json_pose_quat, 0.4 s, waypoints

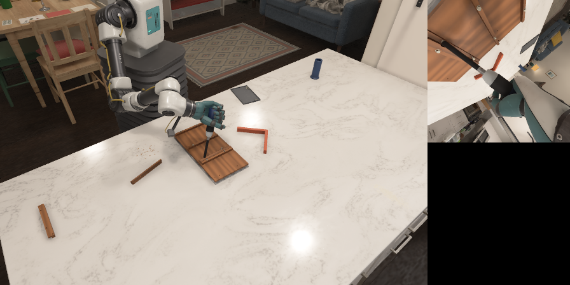R 642 -247 166, 97 21 -15, -25 84 -49, 0, tips 35 61 104, 20 35 71, 6 34 70, -9 31 65, -23 36 55. Base. Camera 1074 -971 832, -42 61 -67, 83 56 -1
{"arm": {"position": [0.642, -0.247, 0.166], "rotation": [0.645, -0.269, 0.709, -0.099], "gripper": 0.000, "thumb": [0.035, 0.061, 0.104], "index": [0.020, 0.035, 0.071], "middle": [0.006, 0.034, 0.070], "ring": [-0.009, 0.031, 0.065], "little": [-0.023, 0.036, 0.055]}, "base": [0.000, 0.000, 0.000]}

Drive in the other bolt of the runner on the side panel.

{"arm": {"position": [0.642, -0.247, 0.172], "rotation": [0.646, -0.270, 0.707, -0.100], "thumb": [0.034, 0.063, 0.103], "index": [0.021, 0.044, 0.057], "middle": [0.005, 0.044, 0.058], "ring": [-0.010, 0.040, 0.051], "little": [-0.015, 0.047, 0.052]}}
